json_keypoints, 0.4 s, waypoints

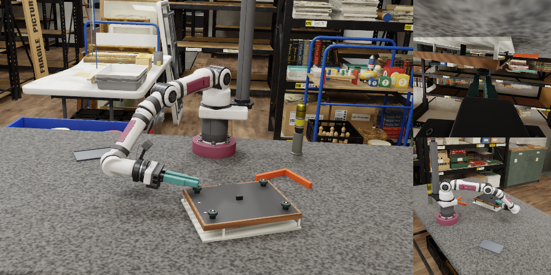R 466 -43 79, 8 99 -14, -100 9 0, 11. Camera 1596 27 608, -94 -3 -33, -5 100 4
{"arm": {"points": [456.2, -161.6, 96.0, 481.7, -44.6, 79.2, 450.8, -41.9, 79.4]}}

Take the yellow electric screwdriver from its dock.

{"arm": {"points": [454.9, -168.4, 108.9, 480.4, -51.3, 92.1, 449.4, -48.7, 92.2]}}
